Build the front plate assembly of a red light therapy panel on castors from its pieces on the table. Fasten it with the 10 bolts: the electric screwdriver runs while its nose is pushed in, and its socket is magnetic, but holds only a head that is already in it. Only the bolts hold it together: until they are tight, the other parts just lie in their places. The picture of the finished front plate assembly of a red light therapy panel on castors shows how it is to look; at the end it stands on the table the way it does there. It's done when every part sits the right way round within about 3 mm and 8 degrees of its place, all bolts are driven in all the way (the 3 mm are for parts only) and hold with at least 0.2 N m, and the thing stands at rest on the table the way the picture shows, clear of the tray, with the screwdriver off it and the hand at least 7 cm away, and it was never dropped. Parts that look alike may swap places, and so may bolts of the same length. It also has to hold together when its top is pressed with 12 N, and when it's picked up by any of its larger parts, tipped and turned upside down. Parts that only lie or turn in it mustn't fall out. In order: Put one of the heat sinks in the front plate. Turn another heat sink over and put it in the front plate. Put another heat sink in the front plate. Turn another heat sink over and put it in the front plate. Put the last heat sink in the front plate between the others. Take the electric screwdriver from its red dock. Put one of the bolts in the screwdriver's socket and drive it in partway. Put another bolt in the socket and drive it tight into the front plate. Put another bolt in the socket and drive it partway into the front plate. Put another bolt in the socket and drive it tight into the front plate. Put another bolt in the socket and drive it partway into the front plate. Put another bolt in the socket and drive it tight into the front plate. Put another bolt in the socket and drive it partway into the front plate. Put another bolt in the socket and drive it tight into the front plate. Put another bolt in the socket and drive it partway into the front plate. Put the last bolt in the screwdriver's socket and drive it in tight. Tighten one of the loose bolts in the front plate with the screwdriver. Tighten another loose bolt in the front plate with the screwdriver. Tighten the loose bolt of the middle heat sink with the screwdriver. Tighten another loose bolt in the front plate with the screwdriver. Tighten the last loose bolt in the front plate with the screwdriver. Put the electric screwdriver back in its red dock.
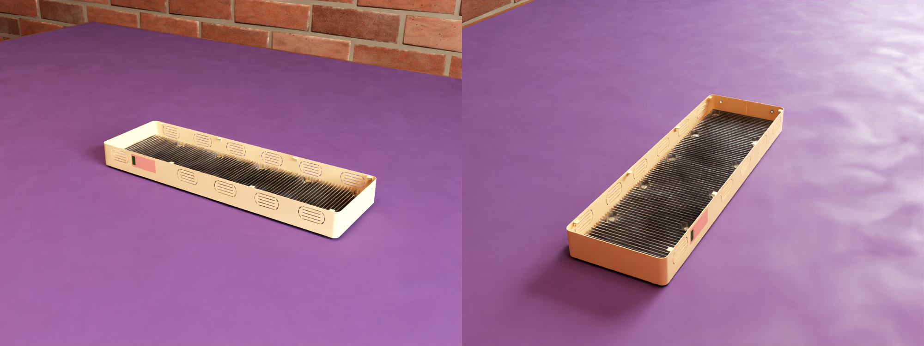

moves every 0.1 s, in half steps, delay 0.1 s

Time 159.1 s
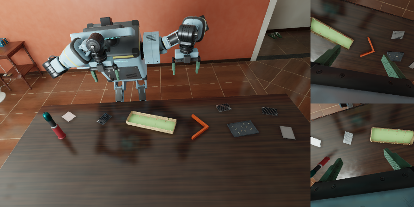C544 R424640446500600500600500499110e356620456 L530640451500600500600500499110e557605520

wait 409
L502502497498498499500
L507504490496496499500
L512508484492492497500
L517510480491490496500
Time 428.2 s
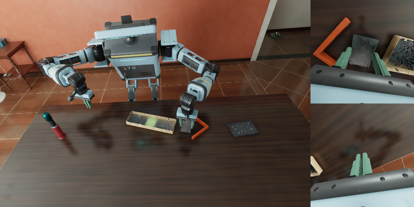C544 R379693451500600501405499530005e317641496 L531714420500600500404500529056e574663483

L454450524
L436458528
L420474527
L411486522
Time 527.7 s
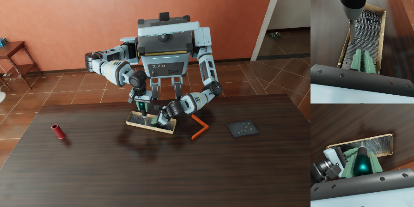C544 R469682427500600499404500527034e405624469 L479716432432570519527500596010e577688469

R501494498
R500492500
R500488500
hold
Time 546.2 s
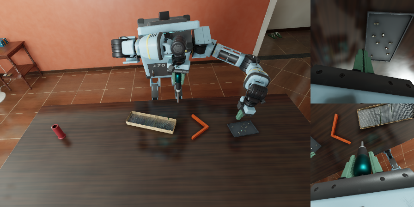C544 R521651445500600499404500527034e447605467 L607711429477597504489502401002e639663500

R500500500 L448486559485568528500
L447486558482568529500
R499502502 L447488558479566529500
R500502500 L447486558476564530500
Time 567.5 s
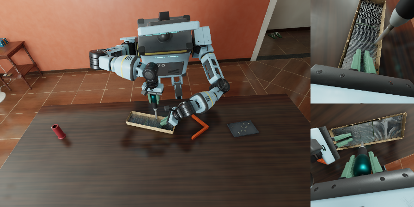C544 R485681439500600499404500527034e413619467 L494714427432571519527500596010e588684469

hold
R499500502
R500500500
R500500500
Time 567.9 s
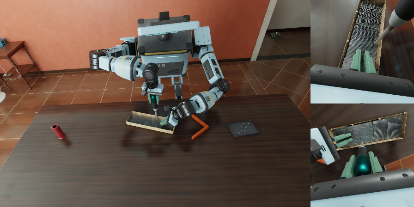C544 R485681439500600499404500527034e413619467 L494714428432571519527500596010e588684469

R500502500
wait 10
R500500500
hold
R500500497
hold
hold
R500498497
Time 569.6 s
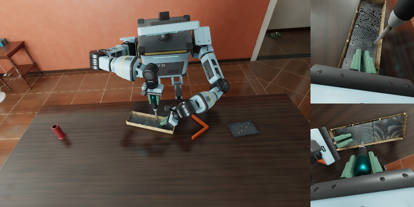C544 R485681439500600500404500527034e413620467 L494714428432571519527500596010e588684469

hold
hold
R500498500
R499498502
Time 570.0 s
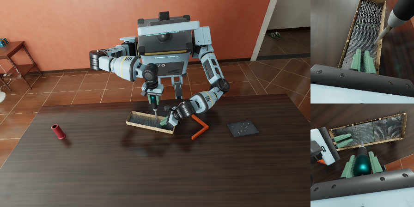C544 R485681439500600500404500527034e413620467 L494714427432571519527500596010e588684469

R499500502
R500500500
hold
hold
hold
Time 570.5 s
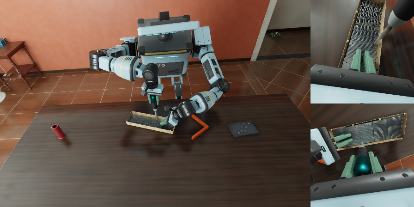C544 R485681439500600500404501527034e413620467 L494714427432571519527500596010e588684469

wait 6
L500502500
L500504500
L500508500
L500512500
L500512500
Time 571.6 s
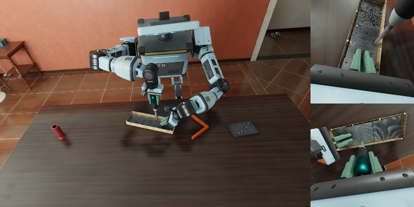C544 R485681439500600500404501527034e413620467 L494715427432571519527500596010e588684469

L501510498
L501510498
hold
hold
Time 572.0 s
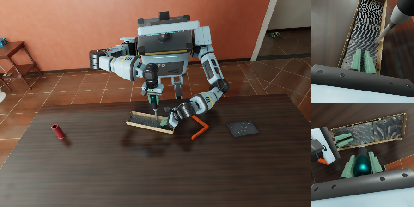C544 R485681439500600499404501527034e413620467 L494716427431570519527500596009e588685469

L503510500
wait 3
R500502500
R500504500
R500508500
R500510497
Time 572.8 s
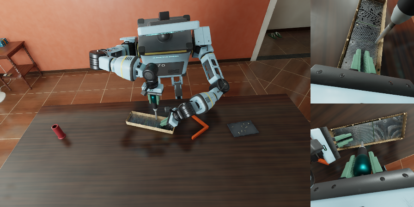C544 R485681439500600499404501527034e413620467 L493716427431570519527500596010e588685469

hold
R498508499
R500510500
hold
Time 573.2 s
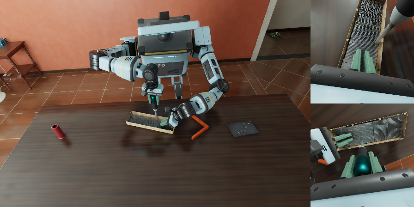C544 R485682439500600499404501527034e413620467 L493716427431570519527500596010e588685469

R501510498
R498510499
R498510499
hold
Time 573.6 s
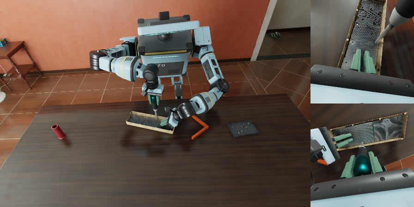C544 R485682439500600499404500527034e413620467 L494716427431570519527500596010e588685469

R500512497
hold
hold
R500510500
